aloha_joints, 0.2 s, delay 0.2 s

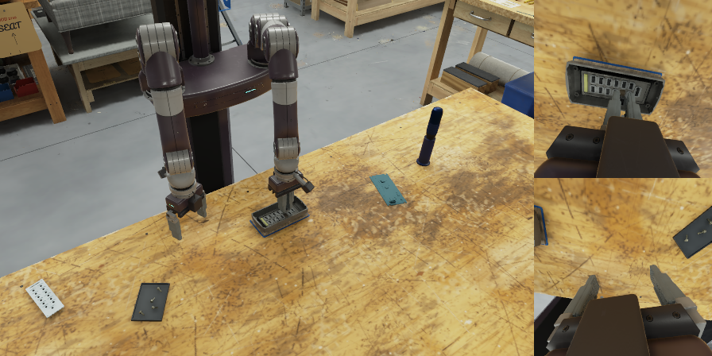R joints 17 53 2 109 1 16 -41, 431 -300 872, -1 1 -100, 40 -92 -1, 92. L joints -25 70 -4 91 0 23 -154, 465 -1 812, 0 0 -100, -1 100 0, 13. Torso joints 764. Base. Camera 1276 -575 1767, -65 41 -65, 53 85 0
[-0.439, 1.229, -0.072, 1.587, -0.008, 0.400, -2.690, 0.14, 0.295, 0.922, 0.035, 1.899, 0.010, 0.285, -0.720, 0.98, 0.764, 0.000, 0.000, 0.000]

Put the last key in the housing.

[-0.435, 1.277, -0.060, 1.550, 0.011, 0.374, -2.720, 0.00, 0.295, 0.922, 0.035, 1.900, 0.011, 0.284, -0.720, 0.98, 0.764, 0.000, 0.000, 0.000]
